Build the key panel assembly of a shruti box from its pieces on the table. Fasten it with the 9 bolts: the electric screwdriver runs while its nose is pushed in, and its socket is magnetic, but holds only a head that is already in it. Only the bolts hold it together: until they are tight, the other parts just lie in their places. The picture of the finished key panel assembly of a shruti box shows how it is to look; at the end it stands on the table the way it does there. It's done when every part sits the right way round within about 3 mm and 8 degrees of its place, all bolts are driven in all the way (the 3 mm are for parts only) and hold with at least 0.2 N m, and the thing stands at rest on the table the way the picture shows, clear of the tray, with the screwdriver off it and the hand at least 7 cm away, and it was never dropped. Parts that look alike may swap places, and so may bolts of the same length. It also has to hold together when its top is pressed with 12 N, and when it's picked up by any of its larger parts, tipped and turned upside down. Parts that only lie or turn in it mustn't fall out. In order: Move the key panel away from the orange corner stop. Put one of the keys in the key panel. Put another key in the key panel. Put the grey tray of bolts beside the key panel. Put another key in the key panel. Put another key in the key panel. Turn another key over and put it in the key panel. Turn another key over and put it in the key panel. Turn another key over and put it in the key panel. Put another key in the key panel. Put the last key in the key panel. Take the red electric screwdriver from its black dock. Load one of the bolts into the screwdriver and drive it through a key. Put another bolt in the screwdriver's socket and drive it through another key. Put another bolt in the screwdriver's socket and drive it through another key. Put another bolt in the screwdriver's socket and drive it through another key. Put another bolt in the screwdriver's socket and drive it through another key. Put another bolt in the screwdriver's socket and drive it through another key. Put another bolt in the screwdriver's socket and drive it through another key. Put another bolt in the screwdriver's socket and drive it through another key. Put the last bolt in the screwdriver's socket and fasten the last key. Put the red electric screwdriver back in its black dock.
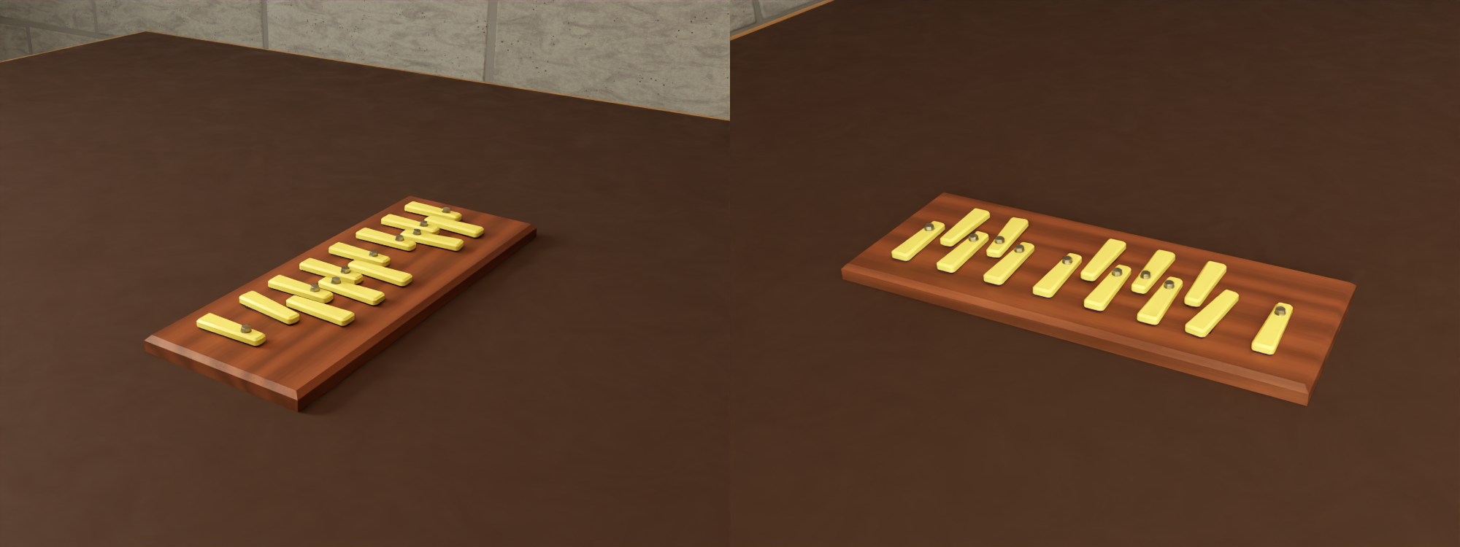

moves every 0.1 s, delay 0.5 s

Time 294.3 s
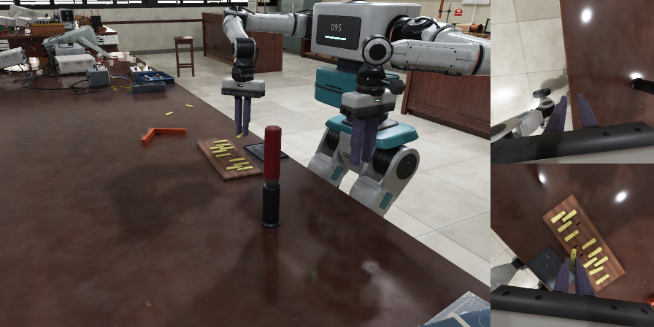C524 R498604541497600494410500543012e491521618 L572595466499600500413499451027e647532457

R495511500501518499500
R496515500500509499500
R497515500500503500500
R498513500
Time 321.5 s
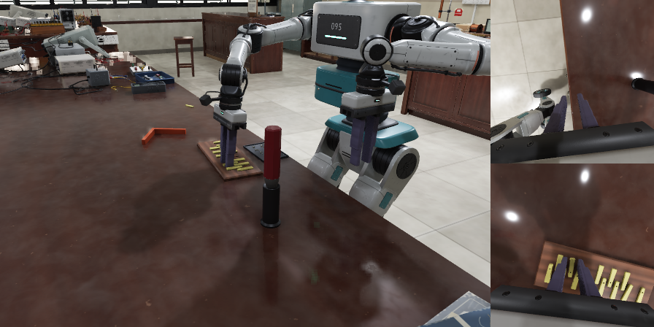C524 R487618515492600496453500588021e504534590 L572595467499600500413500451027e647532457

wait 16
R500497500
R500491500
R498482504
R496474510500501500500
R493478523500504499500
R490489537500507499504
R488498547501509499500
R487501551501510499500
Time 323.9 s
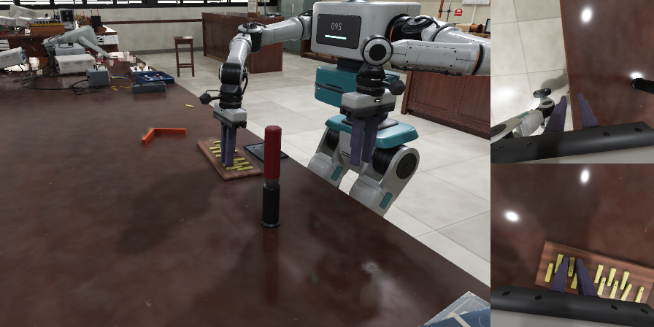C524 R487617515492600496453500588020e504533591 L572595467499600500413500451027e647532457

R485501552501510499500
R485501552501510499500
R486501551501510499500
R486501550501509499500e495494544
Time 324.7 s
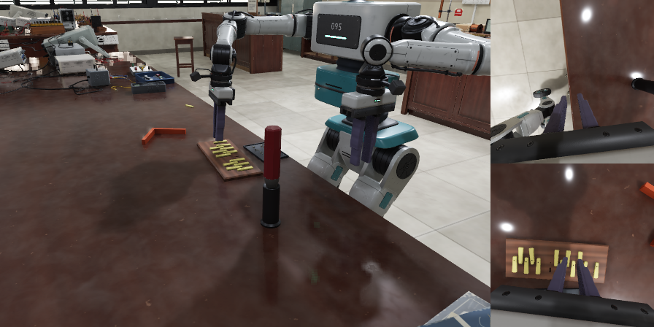C524 R477608547492600498472500596024e490525622 L572595467499600500413500451027e647532458

R487502550501510499496
R485501549500510499500
R485501549500509499500
R485500550501509499500
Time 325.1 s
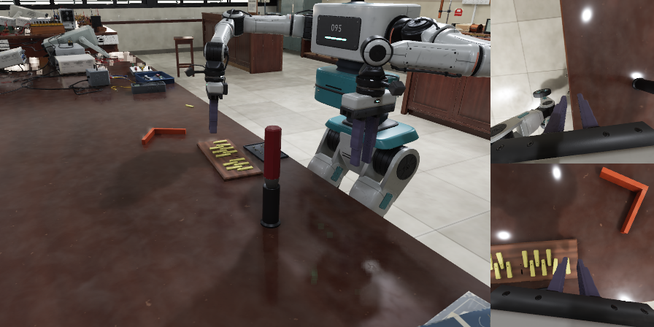C524 R472609566494600499484500599024e488524642 L572596467499600500413500451027e647533457

R486501551501510499500e515499532
R486501551501510499500 Le499499500
R486501551500509499500
R485501551500509500505
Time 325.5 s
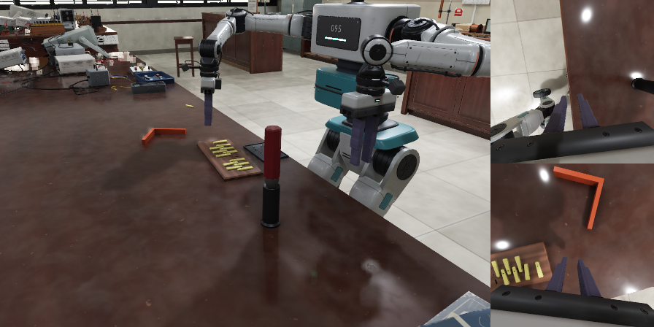C524 R465609590494600499500501600023e492523660 L572595467499600500413500451027e647533457

R486502551501510499500 L500501500
R485501550501509499500
R485501550500509500500
R486501550500510500500
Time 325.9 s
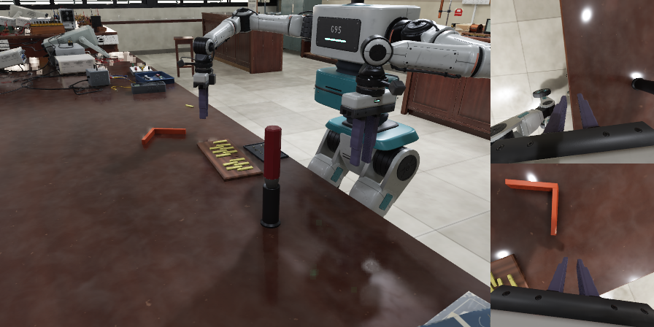C524 R459609613496600501515500599023e498523675 L572595467499600500413500451027e647534457

R487500550500510499500
R487500549500509499500
R486501550500509500500
R486502550501510500503
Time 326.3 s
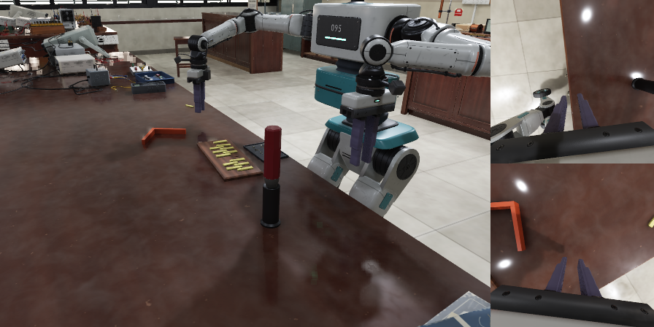C524 R452610635497600501528500596028e506525686 L572595467499600500413500451027e647533457

R486501550501510500500
R485500549500509500500
R487500547500509500500
R488501542501508500496
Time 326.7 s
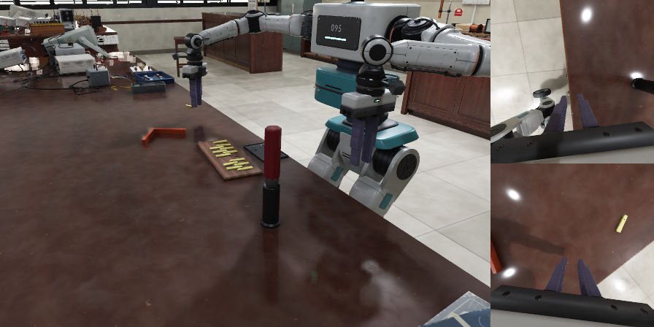C524 R446610656499600500542500591028e511527692 L572595467499600500413500451027e647533457

R491504530501506500500
R494508516
R497507506500501501506
hold
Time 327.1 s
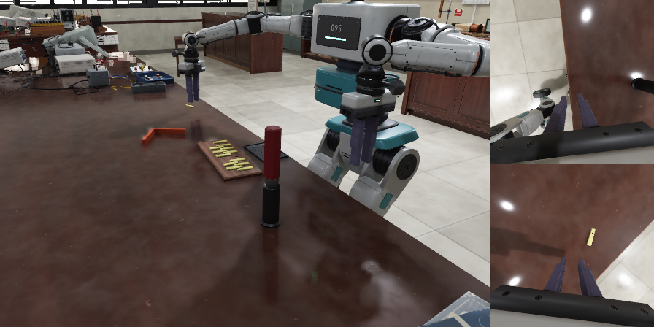C524 R440611678499600500555500584031e512528693 L572595467499600500413500451027e647533457

hold
R500500500
hold
hold
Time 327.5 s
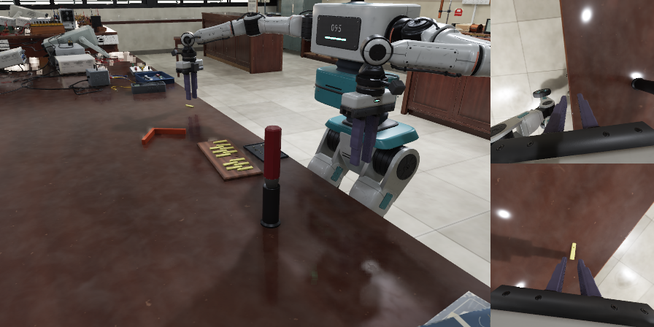C524 R436612692500600500562500579027e509529690 L572595467499600500413500451027e647533457

hold
hold
hold
hold
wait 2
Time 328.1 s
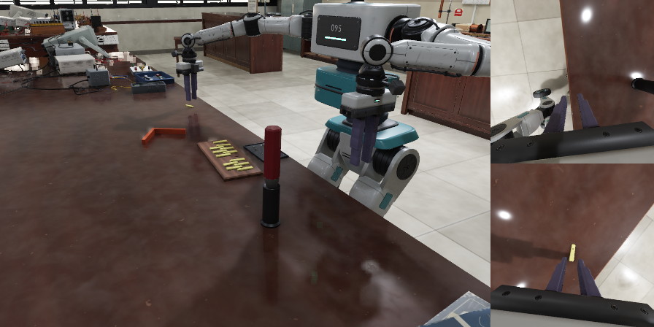C524 R436613692499600500562501578027e510529690 L572595467499600500413500451027e647533457

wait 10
R499503500
R499508500e495499495
R498513500 Le499500500
R497518500e492504491
R498517501501500499500 Le499504500
R499511501e495502494
R500507501
hold
R501501500
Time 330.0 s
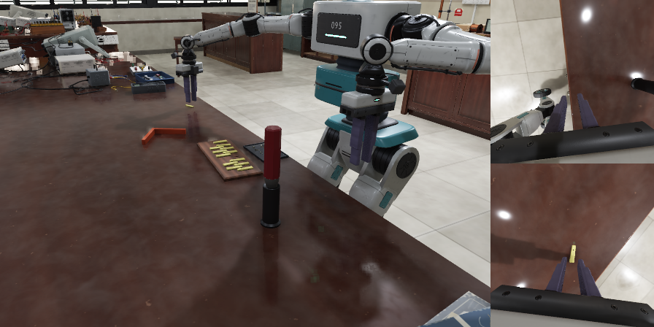C524 R435616692499600500562501578027e508530689 L572595467499600500413499451027e647532457

R500501500500500500473
hold
R500500500
hold
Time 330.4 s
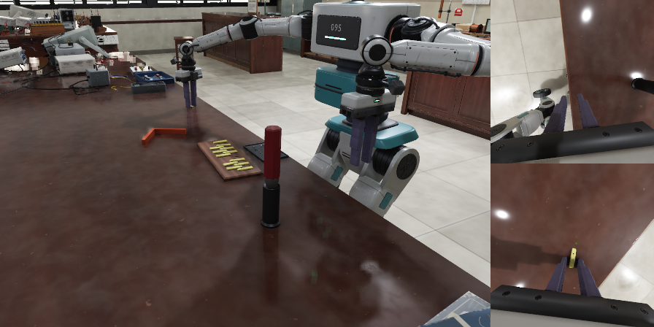C524 R435622692500600501562499578027e506531686 L572595467499600500413500451027e647533457

hold
hold
hold
hold
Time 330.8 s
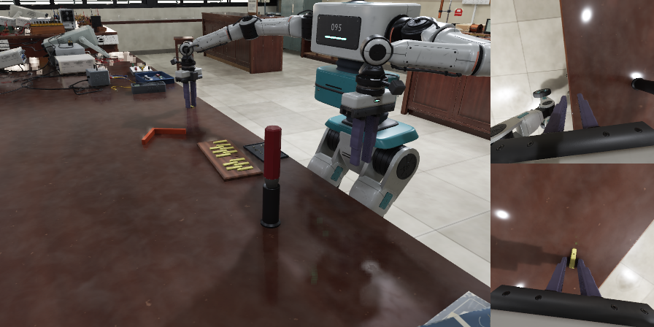C524 R435622692500600501562499578027e506531686 L572595467499600500413500451027e647533457

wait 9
R500498500
R500493500
R501486498
R502477495500499500500
R505475486500497500500
R510484471499494500500
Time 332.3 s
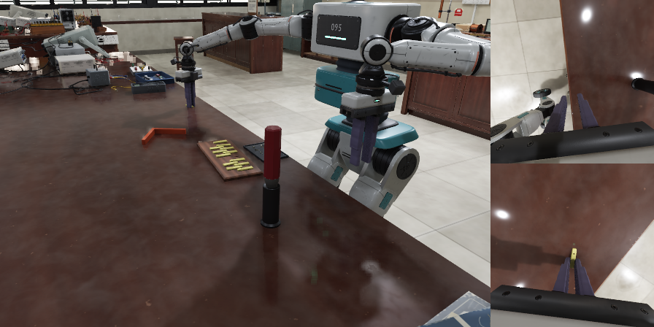C524 R435622692500600501562499578012e506531686 L572595467499600500413500451027e647533457

R514494460500492500500
R516500456500491500500
R517501454499491499500
R518500453499492499500
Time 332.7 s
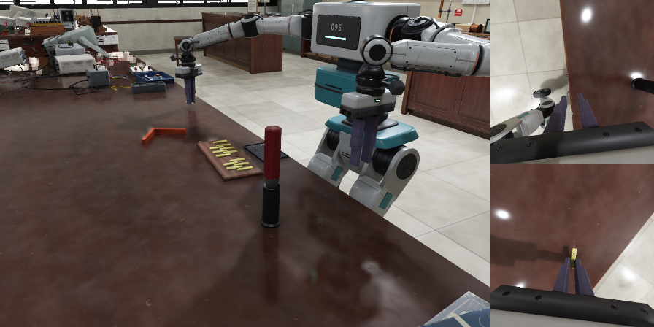C524 R435616691500600501562499579012e508529688 L572595467499600500413500451027e647533457

R519499452500492499500
R519499451499491499500
R519499452499491499500e493496493
R518500453499491500500 Le499501500
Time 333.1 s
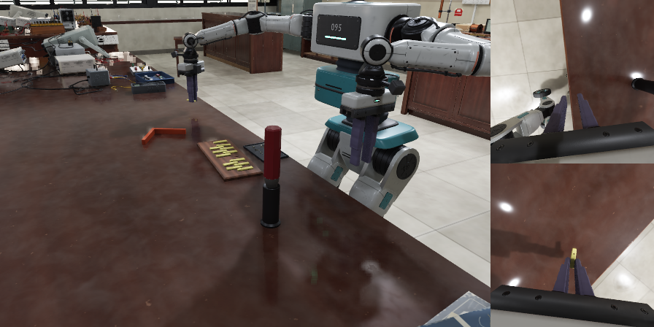C524 R441612676499600501553500585012e512527693 L572595467499600500413500451027e647533457

R517500454500491500500e489496489
R517498454500491499500 Le499503500
R517497453499491499500e485494483
R518499452499491500500 Le499503500
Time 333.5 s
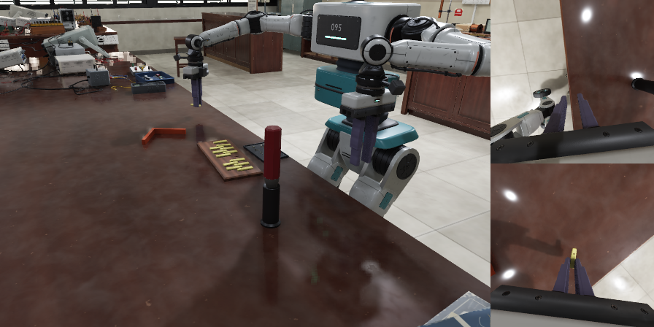C524 R449611655499600501541499591012e512527693 L572595467499600500413500451027e647533457

R517498451499491500500e483494476
R518499452500491500500
R517497452500492500500
R518501454500492500500
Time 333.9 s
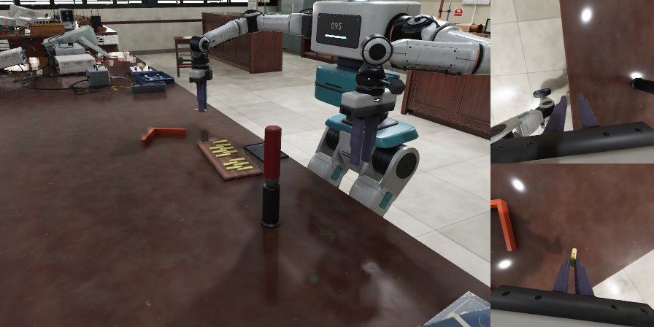C524 R456611635499600501528499596012e507526688 L572595467499600500413499451027e647532457

R518501453499491500500e485497468
R519502453499491500500
R518501453500491500500
R516501454500491499500
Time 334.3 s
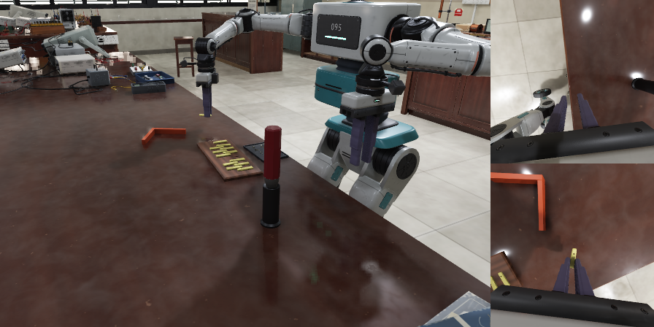C524 R463610616499600500517500599012e500524678 L572595467499600500413500451027e647532457

R516501453499491499500
R516500452499491500500
R517500452499491501500
R517499452499492500500e498499456
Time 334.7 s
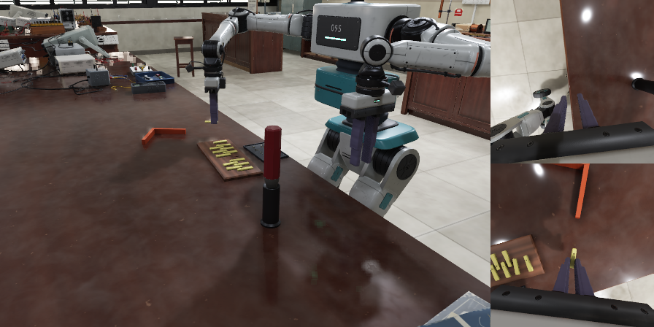C524 R472611593499600501502500600012e493523663 L572595467499600500413500451027e647533457

R517499453499492500500 Le499498500
R517498453499491500500e504500456
R517499454500491500500
R516497454499491501500
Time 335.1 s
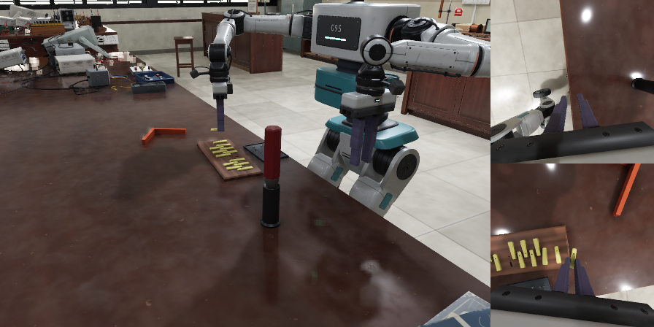C524 R479611575500600501490499599012e489524645 L572595467499600500413500451027e647533457

R516503461499492501500
R511508471499495500500
R506513481499497500500
R503514491
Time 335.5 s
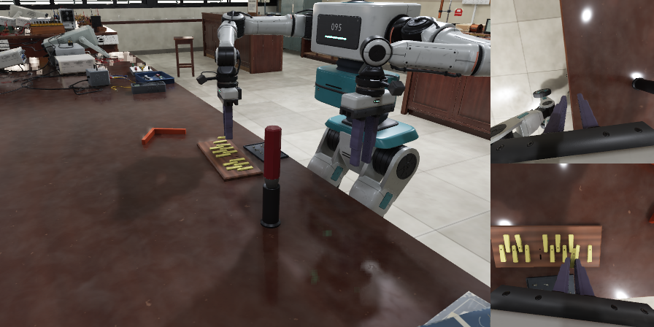C524 R487611552500600501475500597012e489525625 L572596467500600500413500451027e647533457

R501511498
R500506500500500500500
hold
hold
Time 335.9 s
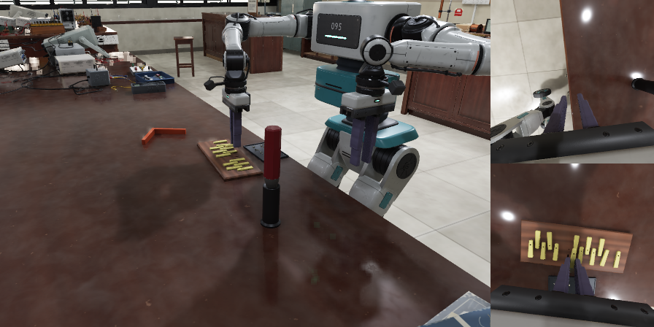C524 R494612535500600501465500594012e493527609 L572595467499600500413500451027e647532457

hold
hold
hold
hold
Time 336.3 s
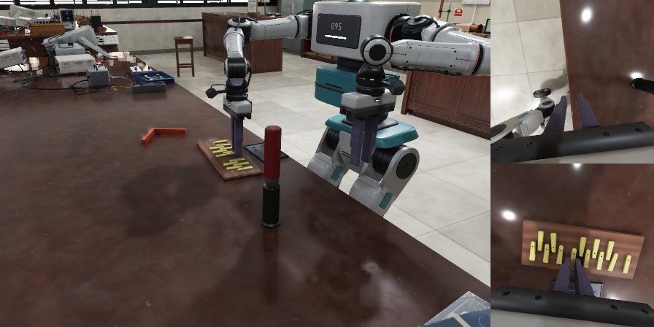C524 R494616533500600500464500593012e495530606 L572595467499600500413500451027e647532457

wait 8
R500502501500499500500
R500505501
R499507501500499500500
R499506500
R500504499
hold
hold
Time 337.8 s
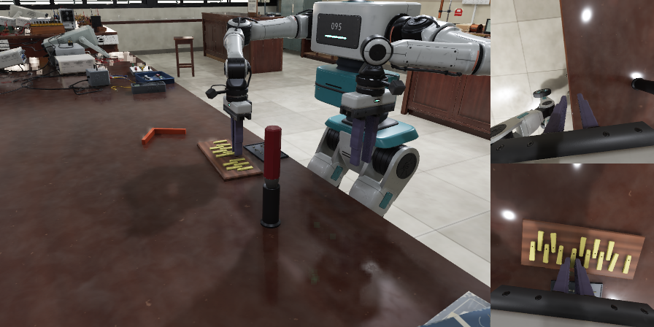C524 R494617533500600500463500593012e495530606 L572595467499600500413500451027e647532457

hold
hold
hold
hold
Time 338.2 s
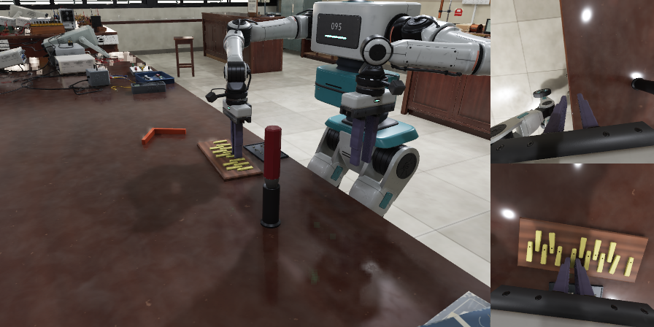C524 R494619533500600500462500593012e495531606 L572595467499600500413500451027e647532457

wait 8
R500500501
hold
hold
hold
hold
hold
hold
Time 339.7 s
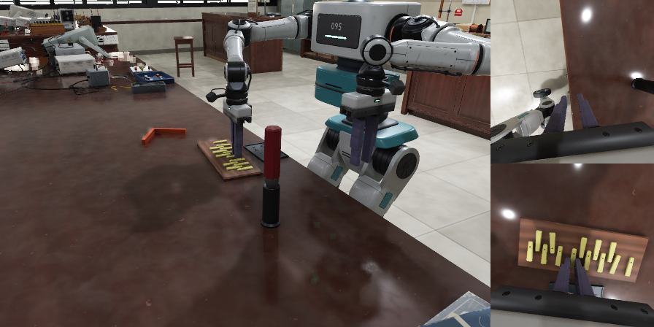C524 R494619533500600500462500593012e495531606 L572595467499600500413500451027e647532457

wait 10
R500500501500500500514
R500500501500500500511
R499500500
hold
hold
hold
hold
hold
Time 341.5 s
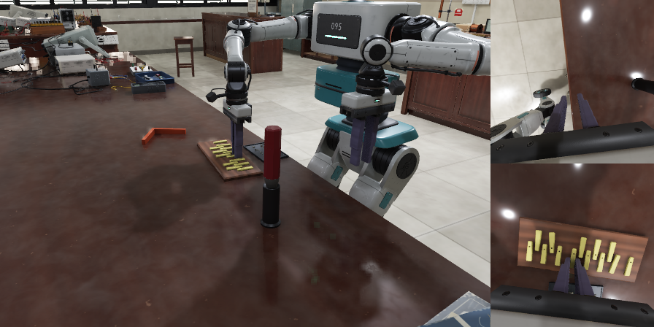C524 R494619533500600500462500593012e495531606 L572595467499600500413500451027e647532457

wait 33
R500496500
R500492500
R500486500
R500484501
R499487501
R499492500
hold
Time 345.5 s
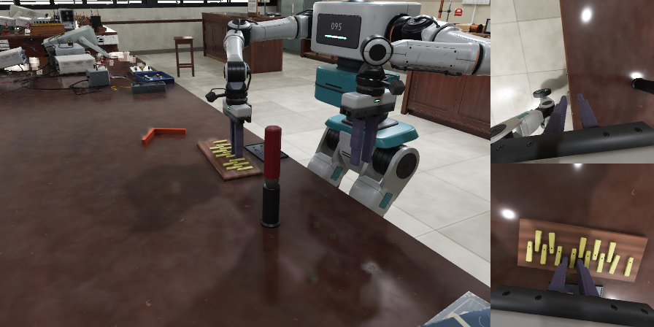C524 R494619533500600500462500593023e495531606 L572595467499600500413500451027e647532457

R500499500
hold
hold
hold
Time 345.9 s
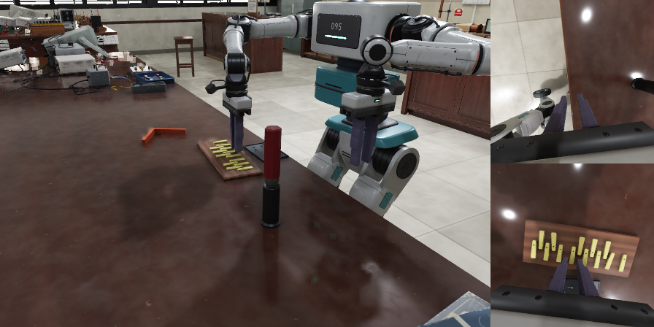C524 R494613534500600500462500593023e494528607 L572595467499600500413500451027e647532457

hold
R500500502 L499500500 B500500495
R498500506500501500500 L494500502500502500500 B500500485
R494500511500503500500 L488500504500503500500 B500500478
R495501510500503500500 L489500504 B500500483
R499500501500500500500 L499500500
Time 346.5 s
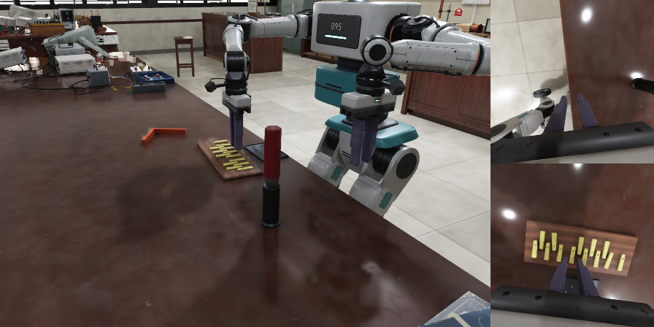C524 R494612534500600500462500593023e494527607 L572595467499600500413500451027e647532457

R505500491500498500500 L509500496500498500500
R506500488500497500500 L512500496
R503500493 L507500498500498500500
hold
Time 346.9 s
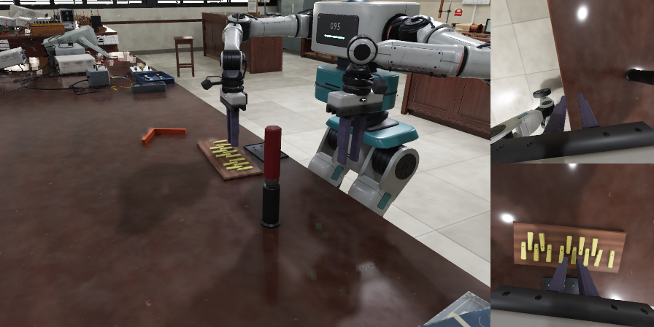C524 R490612542500600500469500595023e494527614 L563595470499600501409500458027e639533455

hold
hold
hold
hold
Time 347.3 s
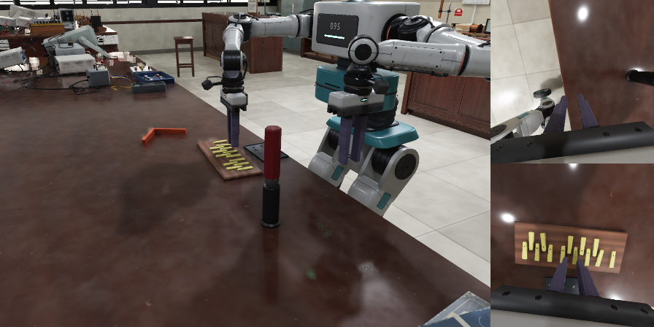C524 R491612539500600500467500594023e495527613 L566595468499600500410500456027e640532455

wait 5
R501499500500499500500 L499498499500501500505
R502496501500495500500 L498495498499504500500
R504491503500489500500 L494488496498508499508
R509485506500482500500 L489480493496515498500
R512480508500476500500 L484472490494521498509
R514478510500471500500 L482467488493525499500
R515477511500469500500 L481464487492527499508
